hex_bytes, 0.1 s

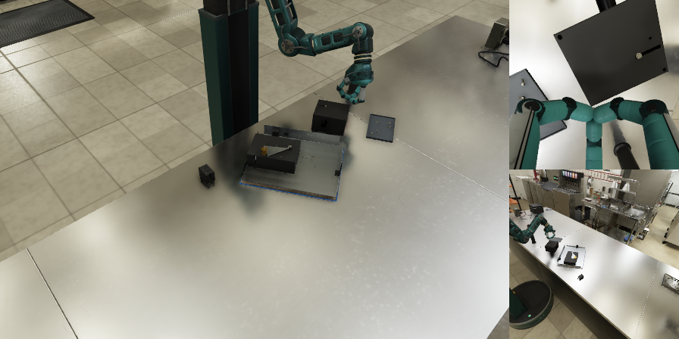R 350 839 1236, -14 99 3, -31 -8 95, 1, tips 0 -10 135, 7 4 134, -8 4 135. Base. Camera 932, 0 69 72, 100 0 0

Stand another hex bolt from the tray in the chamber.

8F785A8367E680F848FFF800800800800800800800800800800800800
